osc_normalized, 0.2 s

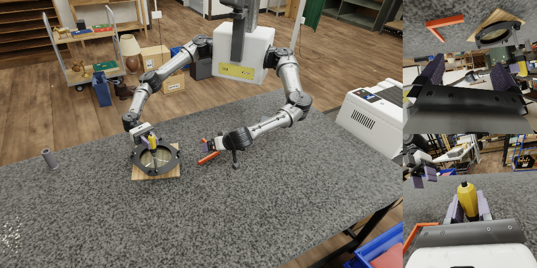R 740 -153 219, 41 91 -6, 91 -41 0, 29. L 631 89 195, -23 -66 -71, 75 -58 30, 94. Base. Camera 1383 358 942, -70 -31 -65, -41 91 0

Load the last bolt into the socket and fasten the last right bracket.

[0.000, 0.001, -0.013, 0.000, 0.000, 0.000, 1.00, 0.000, 0.000, 0.000, 0.000, 0.000, 0.000, -1.00, 0.000, 0.000, 0.000]
